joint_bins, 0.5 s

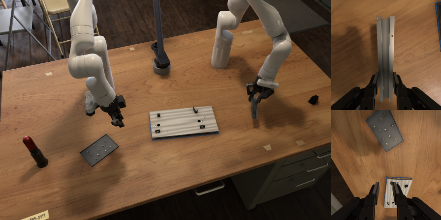R joints -5 17 4 108 -17 58 -79, 439 -314 204, 0 22 -97, -99 12 2, 30. L joints 20 34 42 124 -48 42 85, 412 345 71, 1 -14 -99, -47 -87 12, 29. Camera 1155 -357 1109, -60 20 -77, 31 95 0

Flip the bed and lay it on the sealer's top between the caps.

105 146 119 122 67 151 144 90 95 123 103 113 107 187 157 64
